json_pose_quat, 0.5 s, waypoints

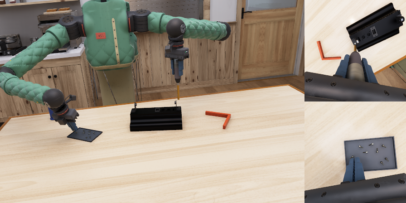R 752 -188 42, -32 20 -93, 41 91 5, 2. L 733 345 264, 0 0 -100, -77 -64 0, 31. Base. Camera 1909 113 635, -92 8 -39, 12 99 -8
{"right": {"position": [0.752, -0.188, 0.042], "rotation": [0.182, -0.201, -0.960, -0.065], "gripper": 0.002}, "left": {"position": [0.733, 0.345, 0.264], "rotation": [0.000, -0.906, 0.424, -0.003], "gripper": 0.031}, "base": [0.000, 0.000, 0.000]}

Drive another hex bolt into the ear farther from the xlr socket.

{"right": {"position": [0.752, -0.174, 0.049], "rotation": [0.037, 0.016, -0.993, -0.112], "gripper": 0.000}, "left": {"position": [0.745, 0.296, 0.306], "rotation": [-0.030, -0.905, 0.424, 0.011], "gripper": 0.021}}
